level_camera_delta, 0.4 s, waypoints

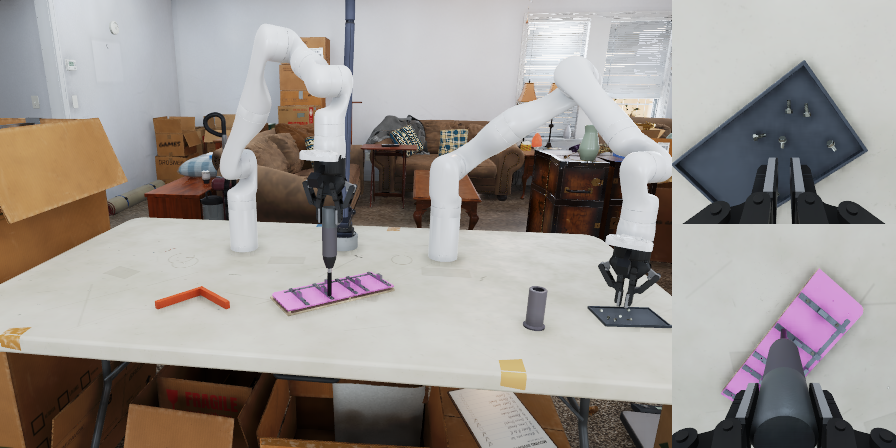R -15 307 1150, 0 100 1, -92 -1 39, 37. L 685 489 1073, 0 100 0, -76 0 65, 9. Camera 542, 0 28 96, 100 0 0

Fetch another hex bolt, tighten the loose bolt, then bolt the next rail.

R500506500500500500463 L500519499500503500501
